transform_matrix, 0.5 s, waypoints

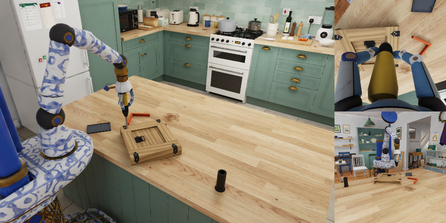R 472 -23 223, 5 1 -100, 92 39 5, 27, tips 0 -36 146, 13 6 145, -14 5 146. Base. Camera -382 -933 868, 70 51 -49, 59 -81 0
matrix: -0.389 0.920 0.048 0.472 0.921 0.389 0.006 -0.023 -0.014 0.047 -0.999 0.223; gripper: 0.027; thumb: 0.000 -0.036 0.146; index: 0.013 0.006 0.145; middle: -0.014 0.005 0.146
base: 0.000 0.000 0.000

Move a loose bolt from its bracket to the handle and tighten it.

matrix: -0.359 0.932 0.050 0.493 0.933 0.359 0.009 0.002 -0.009 0.050 -0.999 0.225; gripper: 0.013; thumb: 0.000 0.001 0.128; index: -0.009 -0.019 0.123; middle: 0.007 -0.020 0.126
